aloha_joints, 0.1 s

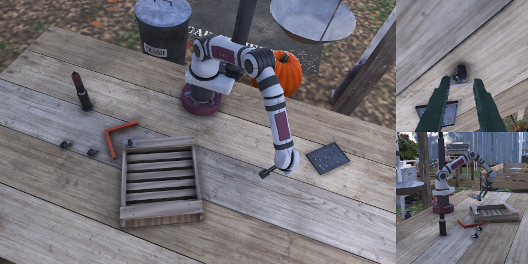R joints -48 54 82 12 73 -125, 204 390 51, -48 16 -86, -67 -70 25, 31. Camera 806 200 986, -54 -13 -83, -33 94 7
[-0.829, 0.943, 1.433, 0.202, 1.266, -2.183, 0.39]

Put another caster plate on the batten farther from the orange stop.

[-0.832, 0.943, 1.433, 0.206, 1.259, -2.184, 0.39]
